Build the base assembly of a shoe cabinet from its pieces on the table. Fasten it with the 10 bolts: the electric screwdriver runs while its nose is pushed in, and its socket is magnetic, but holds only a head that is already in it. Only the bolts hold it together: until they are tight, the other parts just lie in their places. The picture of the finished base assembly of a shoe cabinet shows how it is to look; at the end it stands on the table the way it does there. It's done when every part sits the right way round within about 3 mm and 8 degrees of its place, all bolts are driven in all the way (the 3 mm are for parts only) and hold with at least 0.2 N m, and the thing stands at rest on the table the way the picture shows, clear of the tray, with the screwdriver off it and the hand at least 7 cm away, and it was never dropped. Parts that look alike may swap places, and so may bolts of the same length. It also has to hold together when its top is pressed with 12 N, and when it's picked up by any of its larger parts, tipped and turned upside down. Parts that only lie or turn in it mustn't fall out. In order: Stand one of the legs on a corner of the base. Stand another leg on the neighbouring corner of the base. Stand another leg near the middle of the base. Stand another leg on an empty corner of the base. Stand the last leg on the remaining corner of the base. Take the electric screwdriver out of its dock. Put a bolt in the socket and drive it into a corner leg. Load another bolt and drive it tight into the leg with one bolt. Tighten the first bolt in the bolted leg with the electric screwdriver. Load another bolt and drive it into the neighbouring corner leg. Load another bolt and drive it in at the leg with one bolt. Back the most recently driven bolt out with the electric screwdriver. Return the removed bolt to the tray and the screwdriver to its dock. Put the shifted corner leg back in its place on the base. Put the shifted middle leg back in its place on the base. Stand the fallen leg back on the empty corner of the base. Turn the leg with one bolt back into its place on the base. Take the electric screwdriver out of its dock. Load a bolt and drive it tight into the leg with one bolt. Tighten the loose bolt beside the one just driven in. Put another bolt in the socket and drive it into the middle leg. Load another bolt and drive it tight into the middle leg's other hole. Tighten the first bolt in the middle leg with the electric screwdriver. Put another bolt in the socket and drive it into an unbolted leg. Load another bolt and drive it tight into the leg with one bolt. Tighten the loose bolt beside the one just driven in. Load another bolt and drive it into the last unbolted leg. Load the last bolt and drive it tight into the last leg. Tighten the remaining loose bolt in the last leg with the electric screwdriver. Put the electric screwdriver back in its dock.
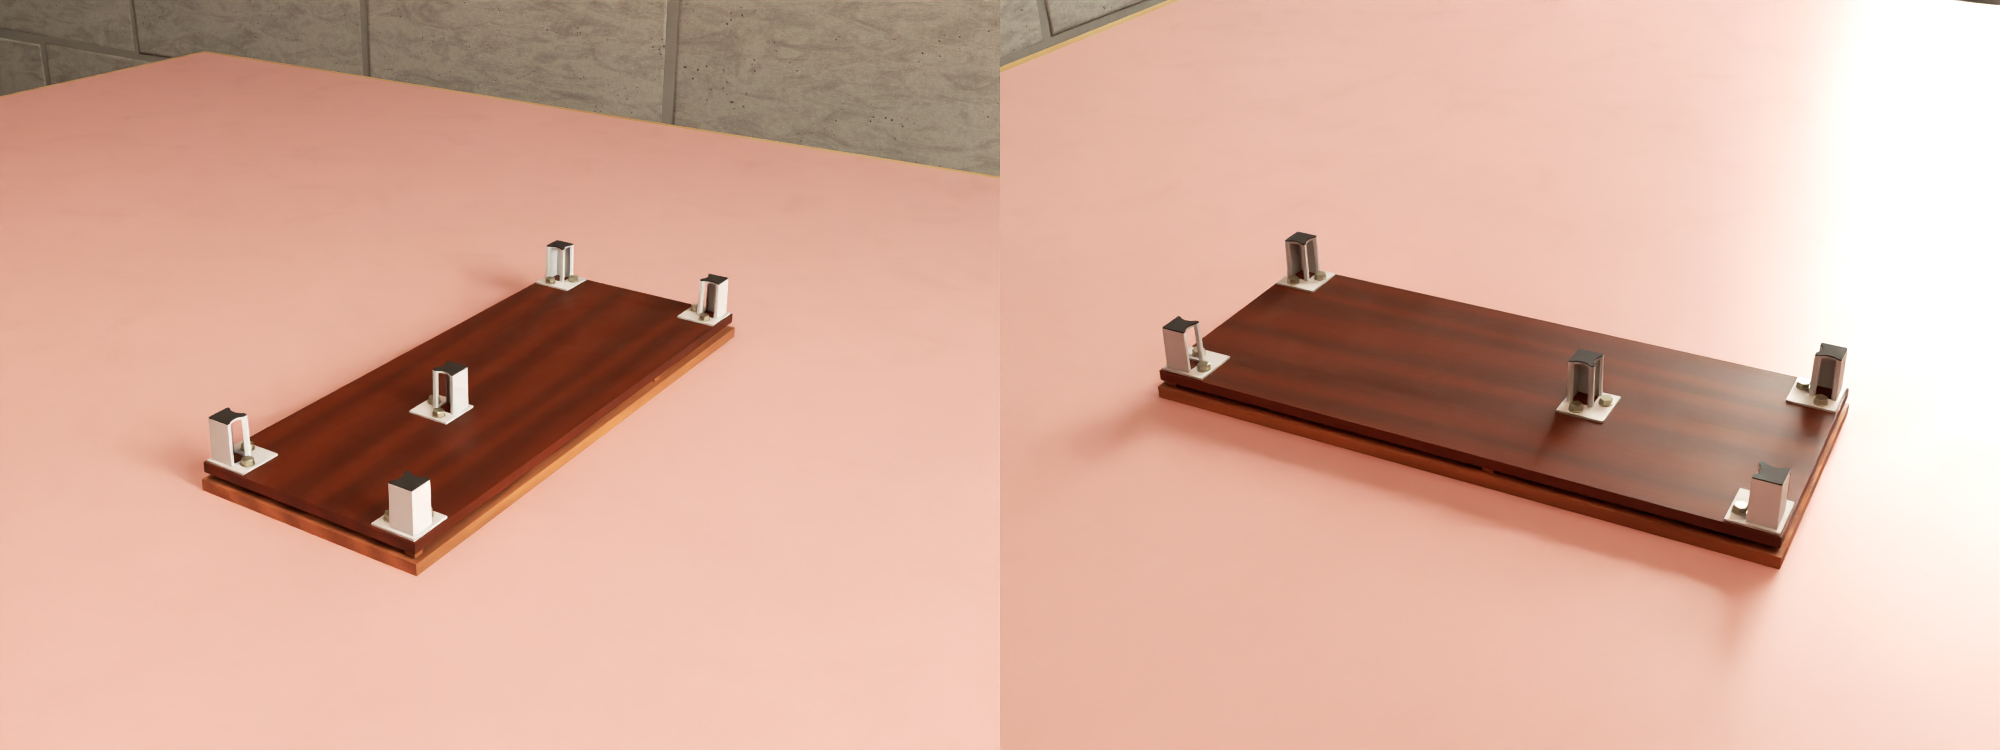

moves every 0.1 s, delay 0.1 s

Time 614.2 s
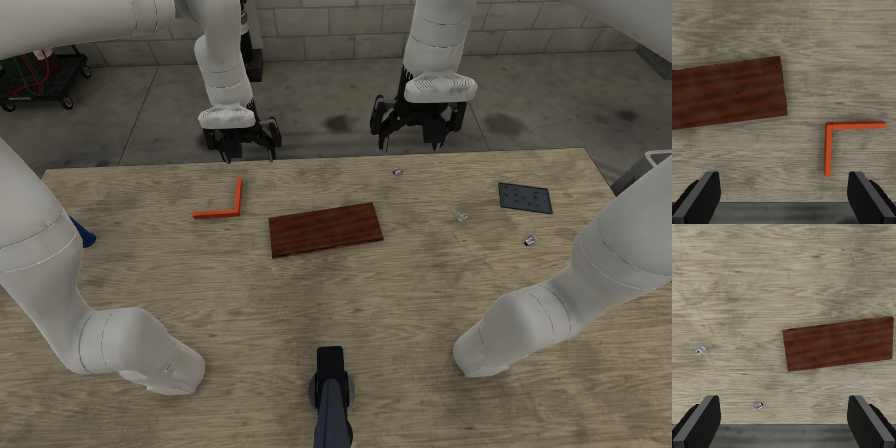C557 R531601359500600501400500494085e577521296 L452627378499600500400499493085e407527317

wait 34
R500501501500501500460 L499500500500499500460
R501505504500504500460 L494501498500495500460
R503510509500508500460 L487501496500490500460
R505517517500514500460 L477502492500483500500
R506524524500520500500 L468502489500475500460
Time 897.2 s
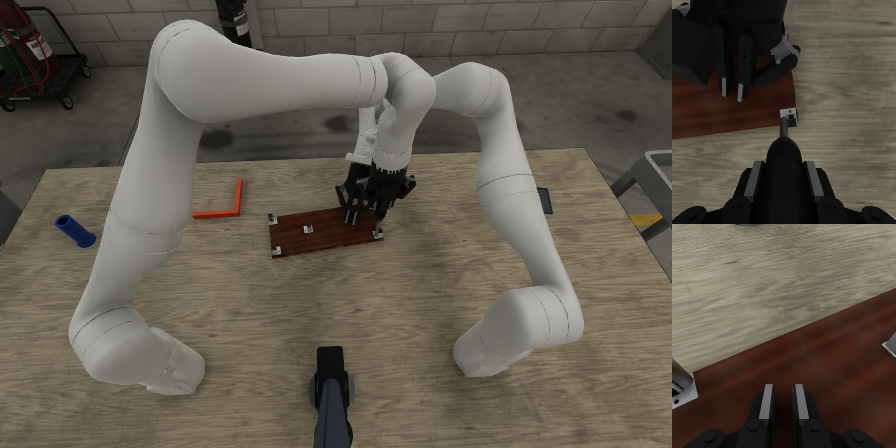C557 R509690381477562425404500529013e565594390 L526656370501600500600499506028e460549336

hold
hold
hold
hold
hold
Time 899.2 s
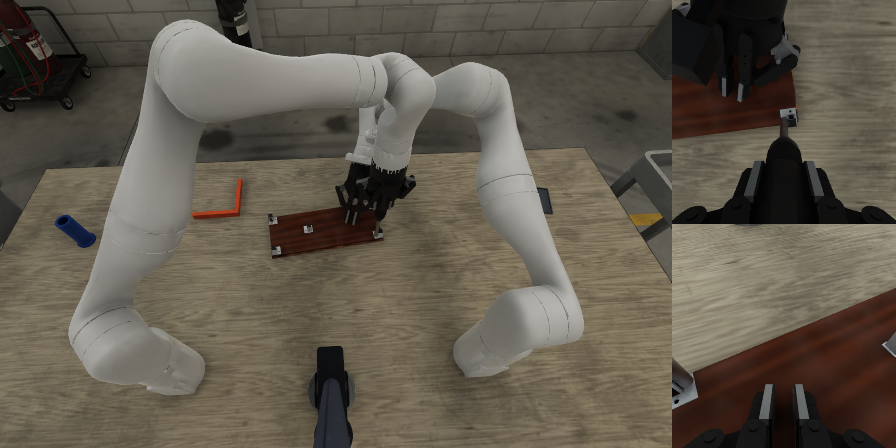C557 R509690381477562425404500529013e565594390 L526656370501600500600499506028e460549336

hold
hold
hold
L500498500
hold
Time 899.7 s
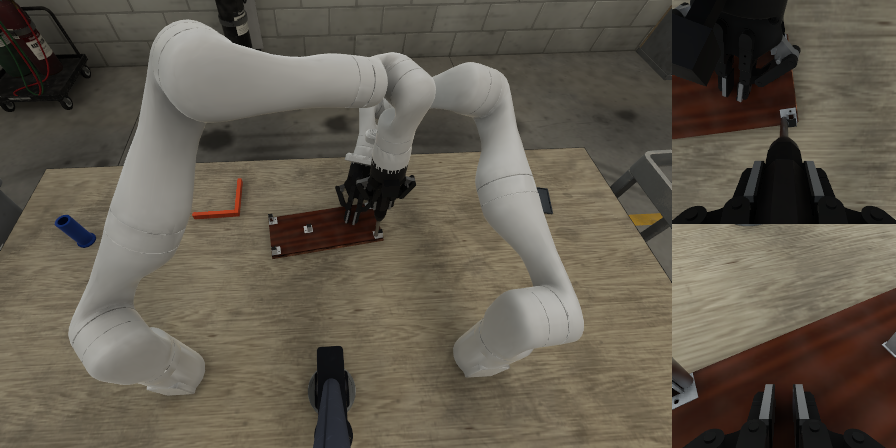C557 R509690381477562425404500529013e565594390 L526656370501600500600499506028e460549336

L500497500
L500495500
L500492500
L499489500
R500502500 L497489499
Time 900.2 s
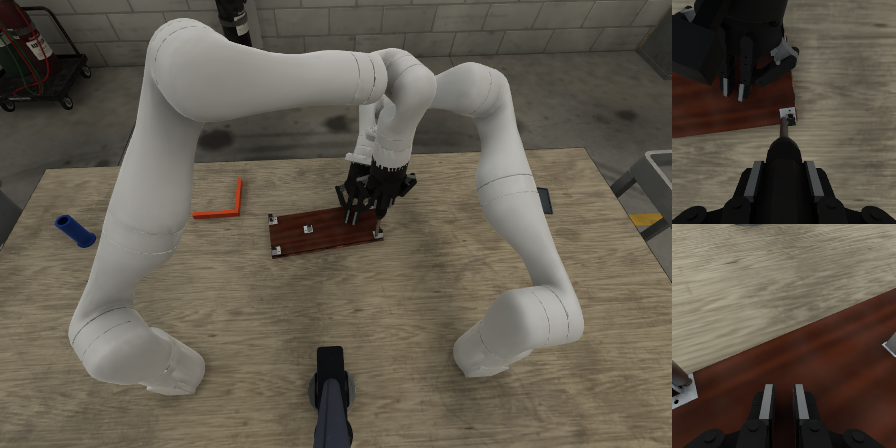C557 R509690381477562425404500529013e565594390 L526654370501600500600499506028e460549336

R500499501 L498488499
R501495502 L499488500
R502488506 L499491500
R504483509 L499493500
R509481512500502497500
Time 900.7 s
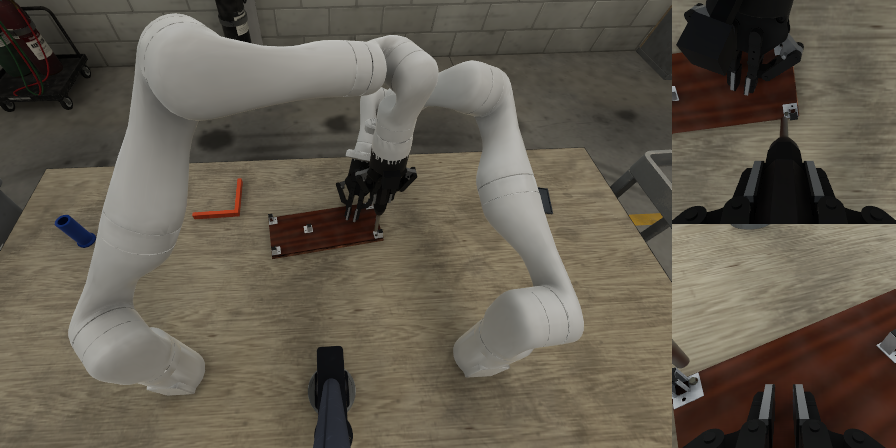C557 R509686382477562425404500529013e566593390 L525649370501600500600499506028e458547334

R514483514500505493496 L500498500
R521488513500511487500
R527493510499515481500
R533497508499520477500 L500500500
R536500507499523474500e505475489
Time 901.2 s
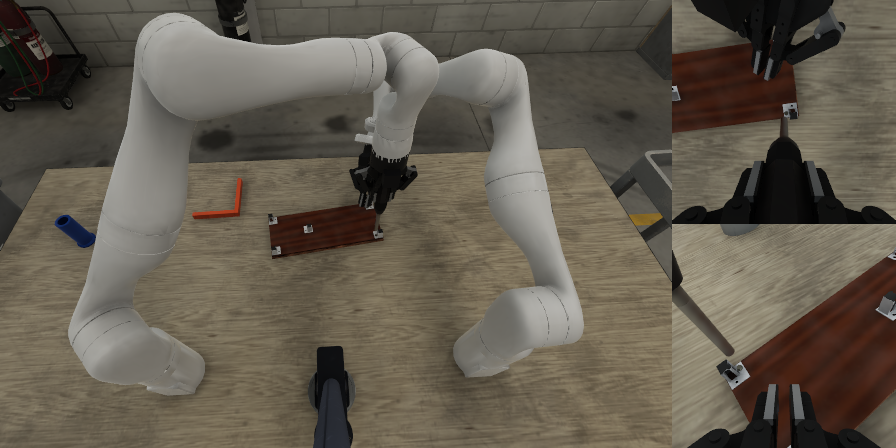C557 R521680389478567429417525549008e570584387 L525648370501600500600499506028e458547334

R541502507499525473500
R540501507500526473500
R541499507500527473500
R540498506500527474500
R541500506501528475500
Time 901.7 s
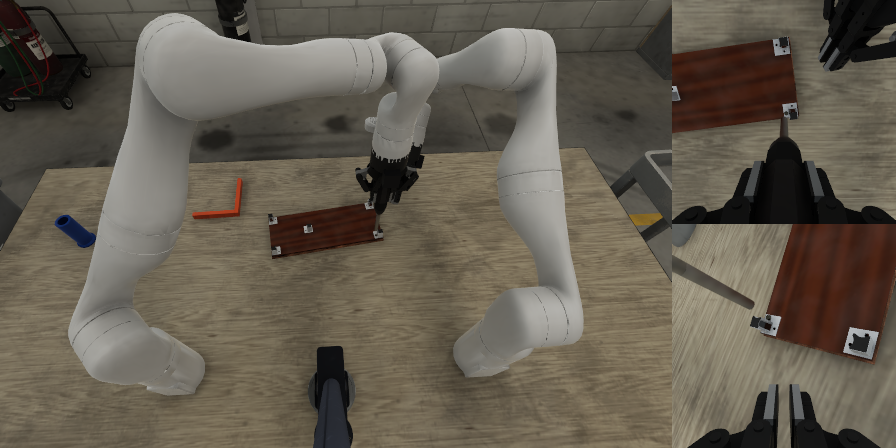C557 R541680392481575437464554576008e572574382 L525648370501600500600499506028e458547334

R541500507501529476500
R541500507501530477500e499485489
R540501508501530477500
R540500507502531478500
R540500505502532479500
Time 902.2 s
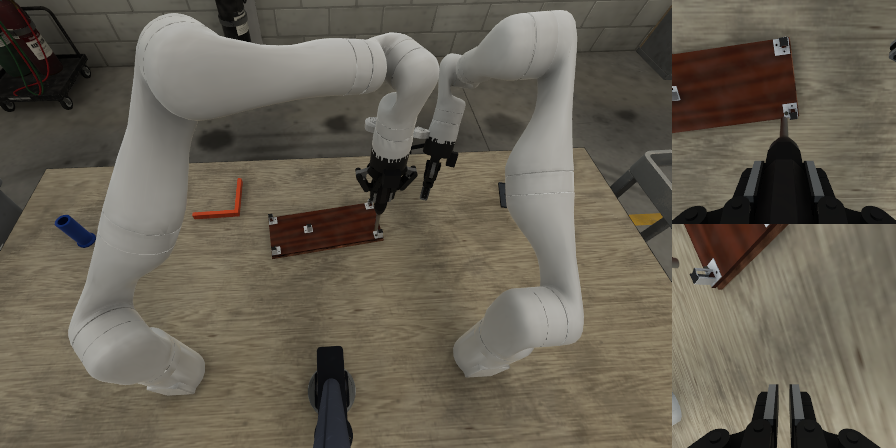C557 R565681396484585449540553575008e573564375 L525648370501600500600499506028e458547334

R542499507502533479500
R541499507502533480500
R541499507503533481500
R542499506503534482500
R542500506503535483500e499496497
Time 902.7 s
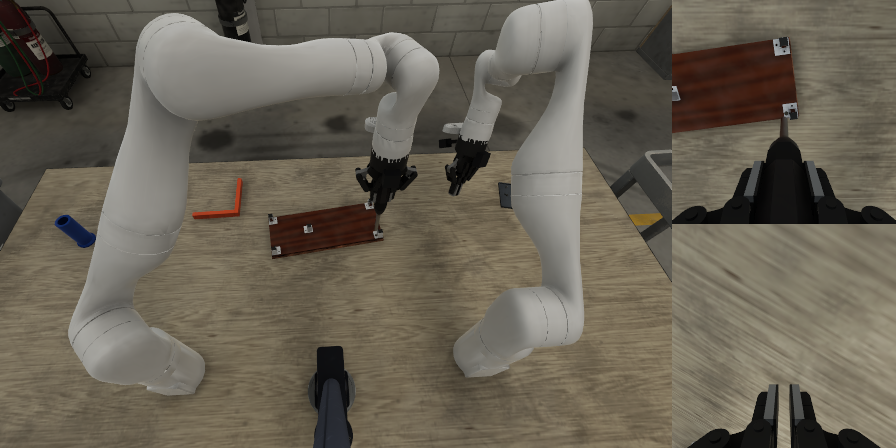C557 R585681400487591460587530539008e574560372 L525648370501600500600499506028e458547334

R542499507504536484500
R541500508504537485500
R543500509504537486500
R543501508504537487500
R543501507505538488500
